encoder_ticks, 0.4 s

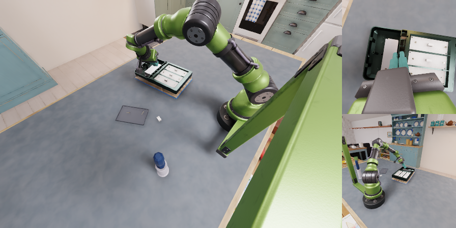R joints -39 48 -32 79 -36 70 67, 516 36 102, 15 -59 -79, -89 -43 14, 6. Camera 27 448 533, 36 -41 -84, -75 -67 0
1606,2594,1681,2948,1642,2844,2810,6

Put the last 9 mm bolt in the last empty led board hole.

1695,2408,1805,3125,1717,2781,2506,0
